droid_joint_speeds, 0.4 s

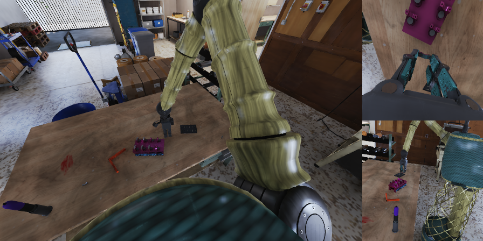R joints 128 13 13 117 121 22 -18, 632 -188 927, 0 0 -100, 96 -29 0, 30. Torso joints 768. Base. Head -27 47. Camera 121 -37 1617, 61 -31 -73, -45 -89 0

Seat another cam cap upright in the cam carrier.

[-0.17, -0.24, 0.20, -0.28, 0.24, 0.09, 0.28, 0.76, -0.002, 0.000, 0.000, 0.000, 0.00, 0.00]
